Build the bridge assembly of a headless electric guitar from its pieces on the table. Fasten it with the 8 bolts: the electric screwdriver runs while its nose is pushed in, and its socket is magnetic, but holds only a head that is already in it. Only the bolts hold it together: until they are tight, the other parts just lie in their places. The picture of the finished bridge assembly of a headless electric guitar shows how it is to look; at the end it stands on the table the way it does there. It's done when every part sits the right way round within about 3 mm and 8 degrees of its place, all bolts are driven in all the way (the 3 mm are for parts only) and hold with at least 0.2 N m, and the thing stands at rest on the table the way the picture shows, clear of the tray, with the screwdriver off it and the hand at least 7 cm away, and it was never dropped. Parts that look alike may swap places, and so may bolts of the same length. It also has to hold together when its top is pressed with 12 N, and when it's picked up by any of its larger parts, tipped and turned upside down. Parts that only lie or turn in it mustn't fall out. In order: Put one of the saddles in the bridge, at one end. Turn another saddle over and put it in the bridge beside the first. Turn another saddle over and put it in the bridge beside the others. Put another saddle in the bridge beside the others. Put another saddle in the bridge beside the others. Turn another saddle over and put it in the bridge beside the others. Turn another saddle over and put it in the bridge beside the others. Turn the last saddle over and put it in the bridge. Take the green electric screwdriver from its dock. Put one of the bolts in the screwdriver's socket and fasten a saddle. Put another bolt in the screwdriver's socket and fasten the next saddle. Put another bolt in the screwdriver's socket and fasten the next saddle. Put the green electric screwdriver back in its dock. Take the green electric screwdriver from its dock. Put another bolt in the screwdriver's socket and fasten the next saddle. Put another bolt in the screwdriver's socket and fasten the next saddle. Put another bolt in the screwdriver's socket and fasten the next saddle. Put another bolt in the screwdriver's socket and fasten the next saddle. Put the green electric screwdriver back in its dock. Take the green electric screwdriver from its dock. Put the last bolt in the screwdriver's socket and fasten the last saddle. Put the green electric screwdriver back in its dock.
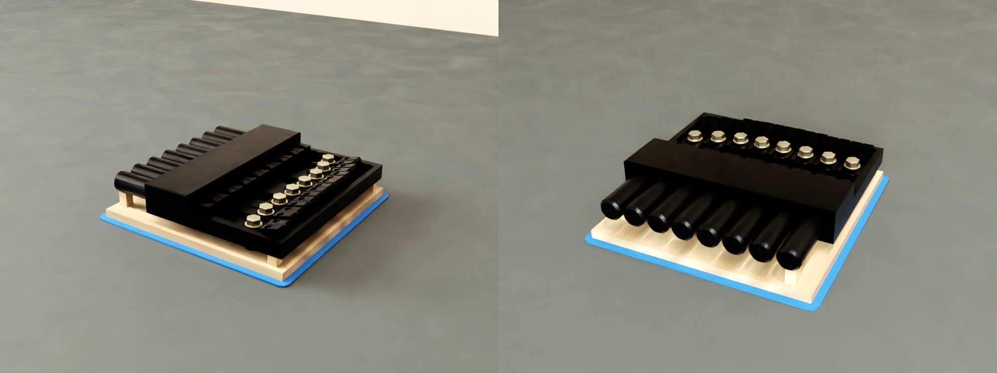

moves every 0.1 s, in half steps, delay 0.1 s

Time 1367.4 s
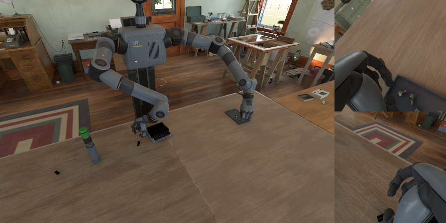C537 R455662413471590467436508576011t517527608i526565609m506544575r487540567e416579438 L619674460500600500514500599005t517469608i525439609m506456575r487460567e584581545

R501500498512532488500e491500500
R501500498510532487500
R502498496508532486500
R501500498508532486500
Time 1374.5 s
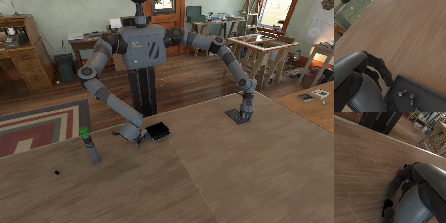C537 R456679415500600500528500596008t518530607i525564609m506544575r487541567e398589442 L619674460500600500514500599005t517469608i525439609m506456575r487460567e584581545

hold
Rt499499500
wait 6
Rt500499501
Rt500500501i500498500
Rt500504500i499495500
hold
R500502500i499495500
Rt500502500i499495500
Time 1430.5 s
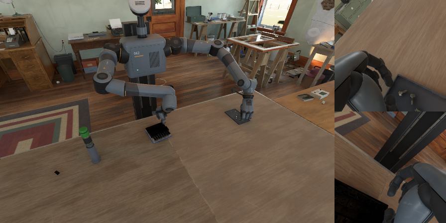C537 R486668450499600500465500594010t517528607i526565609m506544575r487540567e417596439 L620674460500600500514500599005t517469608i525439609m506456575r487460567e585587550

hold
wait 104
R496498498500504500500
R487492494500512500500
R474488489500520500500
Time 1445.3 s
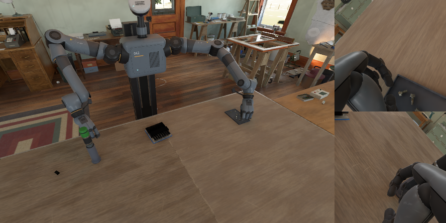C537 R394662412500600501568501426010t517528607i526565609m506544575r487540567e347555488 L620674460500600500514500599005t517469608i525439609m506456575r487460567e585587550

R464500478498534499500
R463500475498536499500
R462500472498538499500
R460500471500540500500
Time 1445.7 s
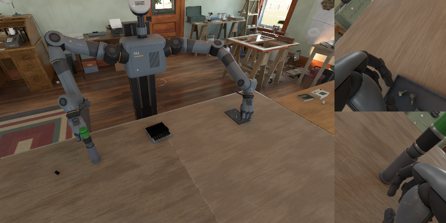C537 R386663407500600501547501412010t517528607i526565609m506544575r487540567e345558489 L619674460500600500514500599005t517469608i525439609m506456575r487460567e585587550

R461498470500538500500
R460498471500538500500
R461500470498538499500
R461504470499538502500
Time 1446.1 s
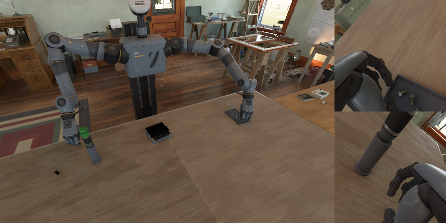C537 R377663400500600501520501402010t517528607i526565609m506544575r487540567e345560489 L620674460500600500514500599005t517469608i525439609m506456575r487460567e585587550

R464504467499538502500
R466506468500538500500
R469506467500536500500
R468506464499536502500
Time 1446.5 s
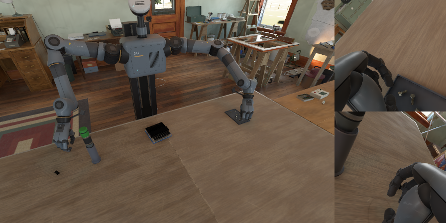C537 R369664393500600500492501400010t517528607i526565609m506544575r487540567e345562485 L619674460500600500514500599005t517469608i525439609m506456575r487460567e585587550

R467508461499538502500
R467512461500538500500
R470514458500538500500
R472516455499538502500
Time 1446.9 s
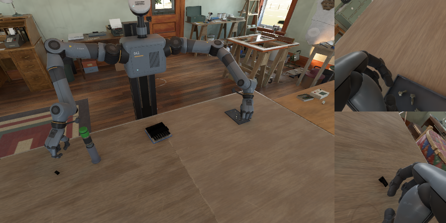C537 R362666385501600501465501406010t517528607i526565609m506544575r487540567e347565479 L620674460500600500514500599005t517469608i525439609m506456575r487460567e585587550

R476520450499538502500e528524447
R481522448499536502500
R492522448499528502500
R499526458499520502500
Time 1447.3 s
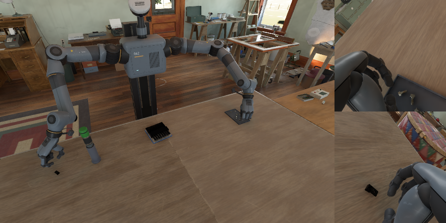C537 R356670375501600500440501420010t517528607i526565609m506544575r487540567e353570468 L619674460500600500514500599005t517469608i525439609m506456575r487460567e585587550

R501516474
R500506491
R500500500500500500500
hold
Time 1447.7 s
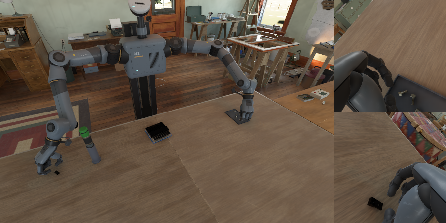C537 R356674369500600500433500426010t517528607i526565609m506544575r487540567e357575462 L620674459500600500514500599005t517469608i525439609m506456575r487460567e585587550

R500498500
hold
hold
hold
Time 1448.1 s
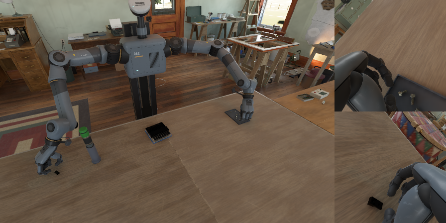C537 R356673369500600500433500426010t517528607i526565609m506544575r487540567e357575462 L619674460500600500514500599005t517469608i525439609m506456575r487460567e585587550

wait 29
R502502496
R505506493
R507506494
R507506494
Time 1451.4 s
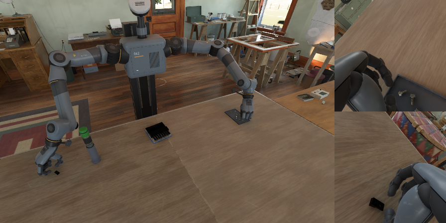C537 R357674368500600500433500426010t517528607i526565609m506544575r487540567e357575461 L619674460500600500514500599005t517469608i525439609m506456575r487460567e585587550

R507504494
R508506492
R506506492
R507506494
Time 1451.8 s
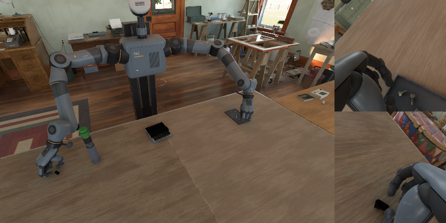C537 R358675366500600500433500426010t517528607i526565609m506544575r487540567e358576460 L619674460500600500514500599005t517469608i525439609m506456575r487460567e585587550

R507504494
R507504494
R504506495
R503508499
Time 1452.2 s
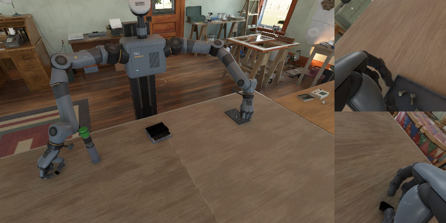C537 R360676365500600500433500426010t517528607i526565609m506544575r487540567e360578458 L620674460500600500514500599005t517469608i525439609m506456575r487460567e585587550

R500510500
R500508500
R500506500
R500504500
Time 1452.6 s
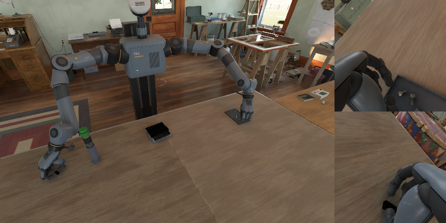C537 R360678365500600500433500426010t517528607i526565609m506544575r487540567e360579457 L619674460500600500514500599005t517469608i525439609m506456575r487460567e585587550

R500504500
hold
R499502502
R499504502
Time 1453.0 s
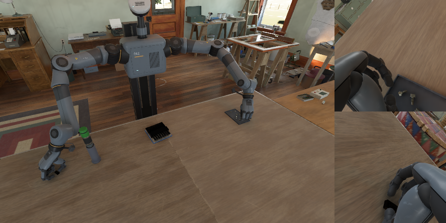C537 R360679365500600500433500426010t517528607i526565609m506544575r487540567e361579457 L620674460500600500514500599005t517469608i525439609m506456575r487460567e585587550

R499504502
R500504500
R500504500
R500500500
hold
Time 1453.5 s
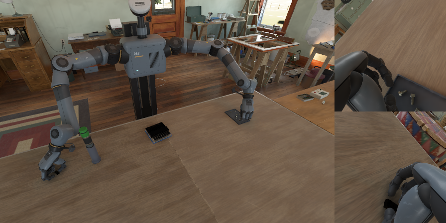C537 R360680365500600500433500426010t517528607i526565609m506544575r487540567e361580457 L620674460500600500514500599005t517469608i525439609m506456575r487460567e585587550

hold
hold
hold
hold
Ri500501500
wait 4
Rt501503500i500497500
R500498500t501505500i500495500
R499496502500496500500
R500496500500484500500i500495500
R500498500500470500500i500495500
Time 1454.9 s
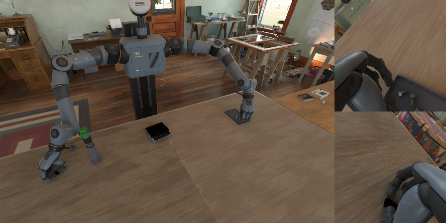C537 R360679365500600500434500425005t518531607i525561609m506544575r487540567e360579457 L620674460500600500514500599005t517469608i525439609m506456575r487460567e585587550

R500500500500466500500i500495500
R500502500500466500500t500499500i500498500
R501502498500464500500t500500499i500499499r500500499
R499500497500464500500t500502498i500498498m500500497r500500497
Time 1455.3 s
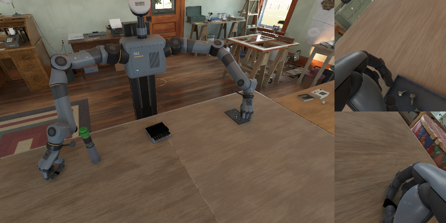C537 R360679365500600500453500412002t518532608i525557609m506544575r487540567e358579460 L619674460500600500514500599005t517469608i525439609m506456575r487460567e585587550

R498500499498466499500t500503499
R500500500498466499500t500504499i500497499m500500497r500500497
R500500500501466498500m500500497r500500497
R501502498501466498500m500500497r500500497
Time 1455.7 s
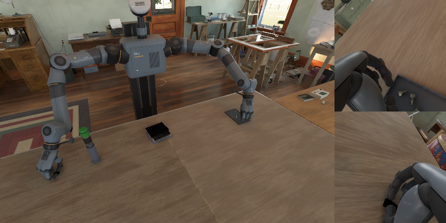C537 R360679365500600500478500402001t517533607i525557608m506544572r487540564e357578461 L620674460500600500514500599005t517469608i525439609m506456575r487460567e585587550

R501502498500464500500i500496499m500500497r500500497
R501504498500464500500m500500497r500501497
R501502498500466500500m500500497e533482471
R501500498500466500500m500500497
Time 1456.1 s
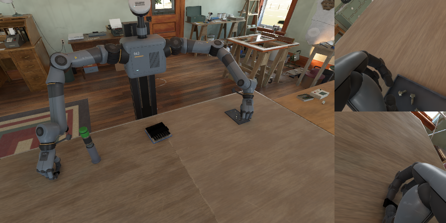C537 R361679365500600500504500400001t517533607i525557609m506544568r487541560e359576459 L619674460500600500514500599005t517469608i525439609m506456575r487460567e585587550

R500500500500466500500r500501499e518502484
R500500500500464500500
R499502502500464500500t501504499i500496498e505522493
R500502500500466500500e502528496 Le499496497
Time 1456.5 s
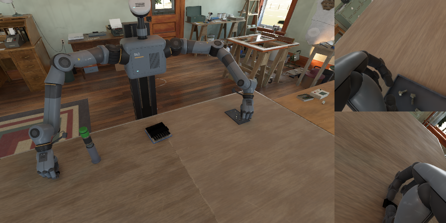C537 R361679365500600500530500405001t517533607i525556609m506544565r487542558e364576455 L620674460500600500514500599005t517469608i525439609m506456575r487460567e585588550

R500502500503466499500
R500502500503468499500t501502500i500497499e505532493
R500502500500482500500t500501500i500499500
Rt500499500i500501500
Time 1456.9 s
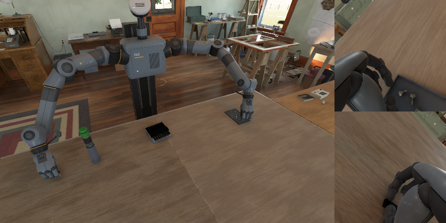C537 R362679365500600501553501415001t517533607i525556609m506544565r487542558e365581453 L620674460499600500514500599005t517469608i525439609m506456575r487460567e585587550

Rt500498500i500502500
Rt500497500i500502500
Rt500497500i500503500
Rt500494501i501507500m500500502r500499502
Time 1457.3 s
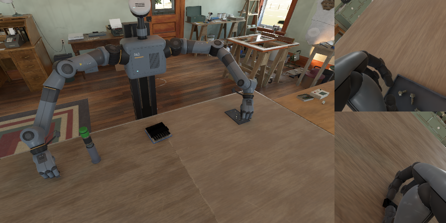C537 R361679365499600500555501416003t517531607i525558609m506544565r487542558e365582454 L620674460500600500514500599005t517469608i525439609m506456575r487460567e585587550

Rt500497500m500499505r500499505
Rm500499507r500499506
Rm500500506r500499505
Rm500501504r500499504
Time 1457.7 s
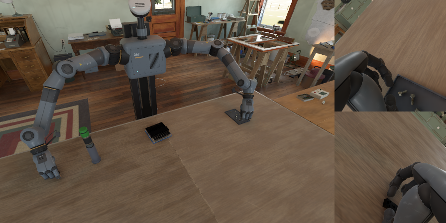C537 R362679365500600500555500416010t517527607i526565609m506543570r487541562e365582454 L619674460500600500514500599005t517469608i525439609m506456575r487460567e585587550

R500492500m500501503
R500482500
R498472499m500500501e489488510
R498470499
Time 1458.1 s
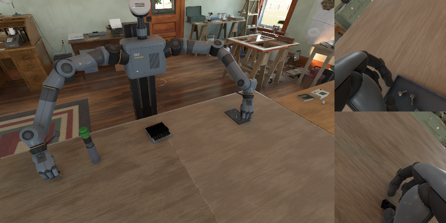C537 R362677365500600500554500416011t517527607i526565609m506544574r487540566e364581454 L619674460500600500514500599005t517469608i525439609m506456575r487460567e585587550

R499480502
R500490500
hold
hold
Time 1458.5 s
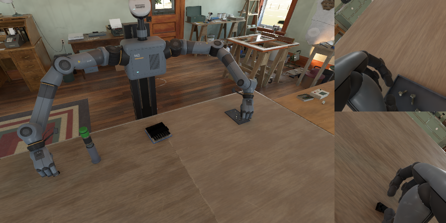C537 R361673365500600500554500416011t517527607i526565609m506544575r487540566e363579456 L620674460500600500514500599005t517469608i525439609m506456575r487460567e585588551

hold
R500500500
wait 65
R500500500
L500502500
R500502500e505498493 Le499492493
hold
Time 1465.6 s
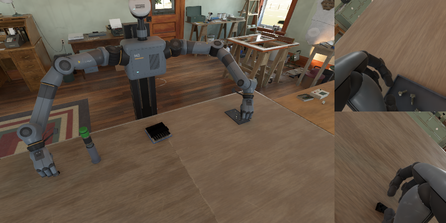C537 R361673365500600500555500416011t517527607i526565609m506544575r487540566e363579455 L620674460500600500514500599005t517469608i525439609m506456575r487460567e585588550

Re509492491 Le499484488
Le497484488
Le497482488
Le496488489
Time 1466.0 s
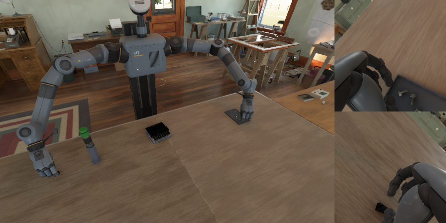C537 R361673365500600500555500416011t517527607i526565609m506544575r487540566e365577454 L620674459499600500514500599005t517469608i525439609m506456575r487460567e585585548

R500500500 L500500500
R500498500 L500498500e497490492
hold
hold
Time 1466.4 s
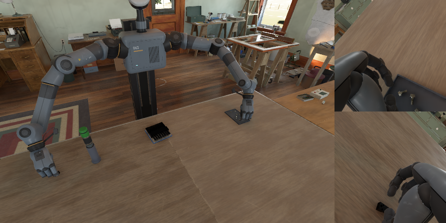C537 R361673365500600500555501416011t517527607i526565609m506544575r487540566e366576452 L619674460499600500514500599005t517469608i525439609m506456575r487460567e584583546

hold
hold
hold
hold
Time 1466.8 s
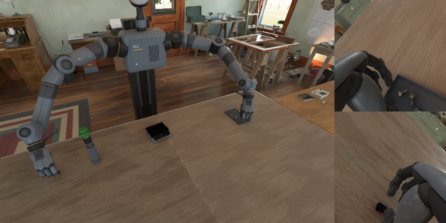C537 R361673365500600500555500416011t517527607i526565609m506544575r487540566e366576452 L619674460500600500514500599005t517469608i525439609m506456575r487460567e584582546

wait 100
R498500499
R491498496500504500500
R484496493500510500500
R477494492501514498500
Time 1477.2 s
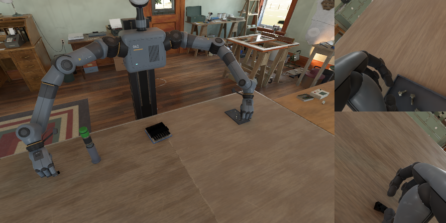C537 R360673364500600500553500415011t517527607i526565609m506544575r487540566e367576452 L619674460500600500514500599005t517469608i525439609m506456575r487460567e584582546

R481496494501512498500e493508506
R489498495500508500500 Le500500500
R496498498
hold
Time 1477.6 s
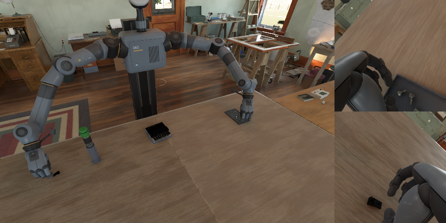C537 R357672363500600500546500411011t517527607i526565609m506544575r487540566e366578453 L619674459500600500514500599005t517469608i525439609m506456575r487460567e584583547

hold
hold
hold
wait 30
R501502503492500508500e483490514
